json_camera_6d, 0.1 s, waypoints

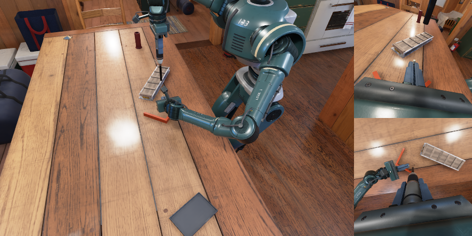R -77 -301 1016, 0 72 70, -31 -66 68, 30. L -65 -95 1166, -29 -32 90, 95 -22 23, 2. Base. Camera 822, 0 -72 -69
{"right": {"position": [-0.077, -0.301, 1.016], "rotation": [-0.951, 0.218, -0.219, -0.310, -0.662, 0.683], "gripper": 0.030}, "left": {"position": [-0.065, -0.095, 1.166], "rotation": [-0.127, -0.919, -0.373, 0.949, -0.222, 0.225], "gripper": 0.002}, "base": [0.000, 0.000, 0.000]}

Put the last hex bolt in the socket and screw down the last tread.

{"right": {"position": [-0.076, -0.301, 1.017], "rotation": [-0.954, 0.212, -0.210, -0.298, -0.663, 0.686], "gripper": 0.000}, "left": {"position": [-0.065, -0.095, 1.166], "rotation": [-0.129, -0.918, -0.375, 0.947, -0.226, 0.228], "gripper": 0.003}, "base": [0.011, -0.046, 0.000]}
